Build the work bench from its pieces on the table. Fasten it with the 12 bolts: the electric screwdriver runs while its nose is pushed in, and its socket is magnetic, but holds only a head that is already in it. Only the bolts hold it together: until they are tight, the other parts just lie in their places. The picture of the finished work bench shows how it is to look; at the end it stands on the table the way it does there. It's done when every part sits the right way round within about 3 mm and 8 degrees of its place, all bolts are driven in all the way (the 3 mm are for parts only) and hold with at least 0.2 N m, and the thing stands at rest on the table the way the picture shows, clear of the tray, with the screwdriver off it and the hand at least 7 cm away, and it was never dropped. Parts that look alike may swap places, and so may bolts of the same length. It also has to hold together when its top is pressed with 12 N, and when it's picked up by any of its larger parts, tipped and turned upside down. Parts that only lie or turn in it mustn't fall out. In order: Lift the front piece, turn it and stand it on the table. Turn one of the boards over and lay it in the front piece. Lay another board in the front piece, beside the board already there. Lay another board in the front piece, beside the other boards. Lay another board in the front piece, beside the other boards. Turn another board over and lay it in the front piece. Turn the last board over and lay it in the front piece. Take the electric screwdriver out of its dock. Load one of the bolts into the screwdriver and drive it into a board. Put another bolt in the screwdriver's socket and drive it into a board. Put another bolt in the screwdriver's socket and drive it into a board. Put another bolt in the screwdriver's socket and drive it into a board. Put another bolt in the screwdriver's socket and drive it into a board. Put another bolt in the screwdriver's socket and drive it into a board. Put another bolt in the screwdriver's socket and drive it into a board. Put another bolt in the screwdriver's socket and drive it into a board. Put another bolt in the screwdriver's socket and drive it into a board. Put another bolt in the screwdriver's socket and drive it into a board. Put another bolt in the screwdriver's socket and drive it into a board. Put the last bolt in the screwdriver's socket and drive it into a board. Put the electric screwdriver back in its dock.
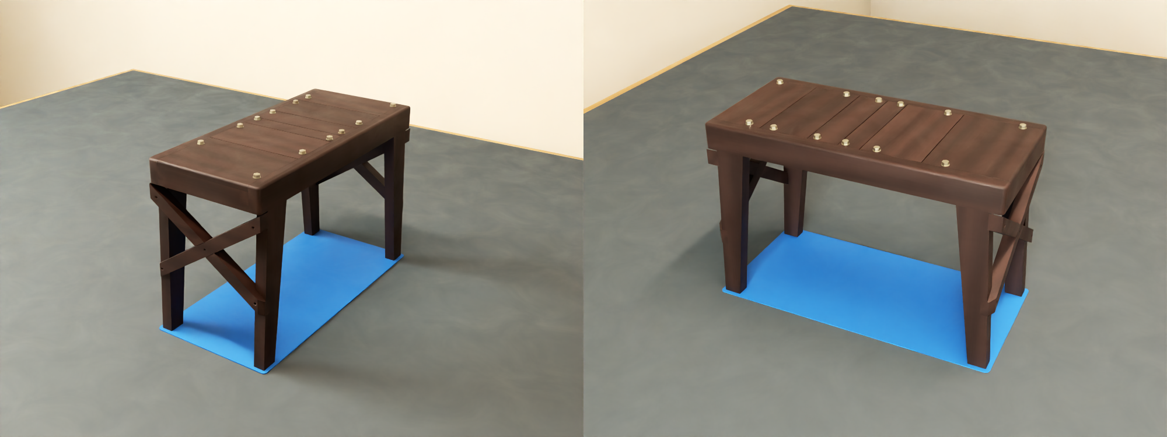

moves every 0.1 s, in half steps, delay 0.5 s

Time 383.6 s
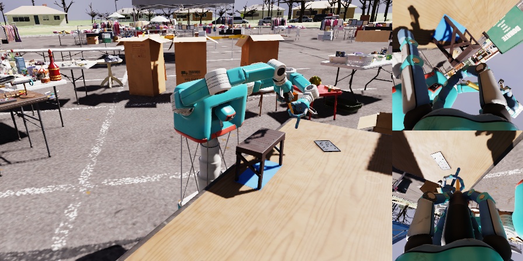C523 R611599580546576546451478584027t500480622i520500623m500520623r480500622e520566528 L629632598437547439570500428000t500505611i590500614m500495610r410500614e650596702

Rt501524486i466496477m506469479r527496484 Lr498500498
Rt501523486i466496477m506469479r527496484 Lr499500499
Rt501523487i466496478m506469479r527496484 Lr500500501
Rt501523487i466496478m506469479r527496484
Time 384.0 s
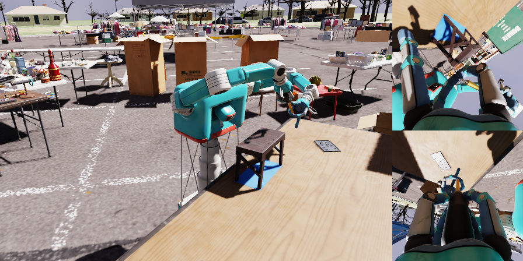C523 R611599580546576546451478584027t500480622i520500623m500520623r480500622e520566528 L629631598437547439570501428000t500505611i590500614m500495610r409500613e650596702

Rt501523486i466496477m506469479r527496484
Rt501524486i466496477m506469479r527496484 Lr499500499
Rt501524486i466496477m506469479r527496484
Rt501523487i466496478m506469479r527496484
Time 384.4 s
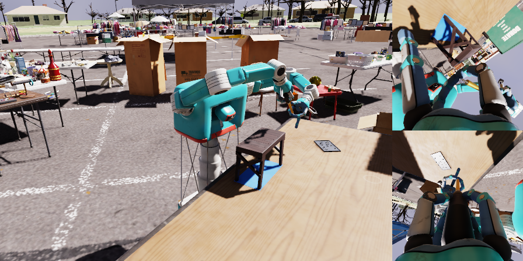C523 R611599580546576546451478584027t500480622i520500623m500520623r480500622e520566528 L629631598437547439570500428000t500505611i590500614m500495610r408500612e650596702

Rt501523487i466496478m506469479r527496484
Rt501523487i466496478m506469479r527496484
Rt501524486i466496477m506469479r527496484
Rt501524486i466496477m506469479r526496484
Rt501523486i466496477m506469479r526496484
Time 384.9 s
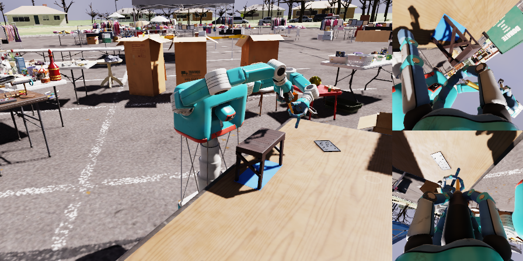C523 R611599580546576546451478584027t500480622i520500623m500520623r480500622e520566528 L629631598437547439570500428000t500505611i590500614m500495610r410500614e650596702

Rt501523487i466496478m506469479r527496484
Rt501523487i466496478m506469479r527496484
Rt501523486i466496477m506469479r526496484
Rt501524486i466496477m506469479r526496484
Rt501524486i466496477m506469479r526496484
Rt501523487i466496478m506469479r526496484
Rt501523487i466496478m506469479r526496484
Rt501523486i466496477m506469479r526496484
Rt501524486i466496477m506469479r526496484
Rt501524486i466496477m506469479r526496484
Rt501523487i466496478m506469479r526496484
Rt501523487i466496478m506469479r526496484
Rt501523486i466496477m506469479r526496484
Rt501524486i466496477m506469479r526496484
Rt501524486i466496477m506469479r526496484
Rt501523487i466496478m506469479r526496484
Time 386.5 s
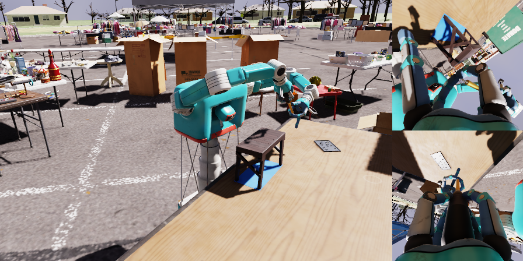C523 R611599580546576546451478584027t500480622i520500623m500520623r480500622e520566528 L629631598437547439570500428000t500505611i590500614m500495610r410500614e650596702

Rt501523487i466496478m506469479r526496484
Rt501523486i466496477m506469479r526496484
Rt501524486i466496477m506469479r526496484
Rt501524486i466496477m506469479r526496484
Rt501523487i466496478m506469479r526496484
Rt501523487i466496478m506469479r526496484
Rt501523486i466496477m506469479r526496484
Rt501524486i466496477m506469479r526496484
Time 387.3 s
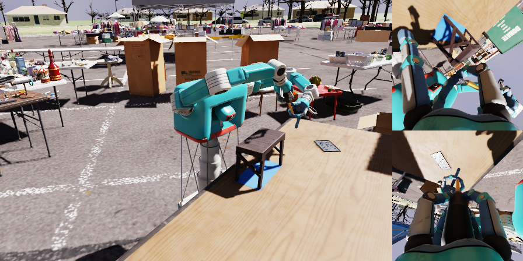C523 R611599580546576546451478584027t500480622i520500623m500520623r480500622e520566528 L629631598437547439570500428000t500505611i590500614m500495610r410500614e650596702

Rt501524486i466496477m506469479r526496484
Rt501523487i466496478m506469479r526496484
Rt501523487i466496478m506469479r526496484
Rt501523486i466496477m506469479r526496484
Rt501524486i466496477m506469479r526496484
Rt501524486i466496477m506469479r526496484
Rt501523487i466496478m506469479r526496484
Rt501523487i466496478m506469479r526496484
Rt501523486i466496477m506469479r526496484
R497494500t501524486i466496477m506469479r526496484
R494490498t501524486i466496477m506469479r526496484
R489484492t501523487i466496478m506469479r526496484
R484478488t501523487i466496478m506469479r526496484
R477474484497500500500t501523486i466496477m506469479r526496484 L499494504
R471472482495498504500t501524486i466496477m506469479r526496484 L502492507
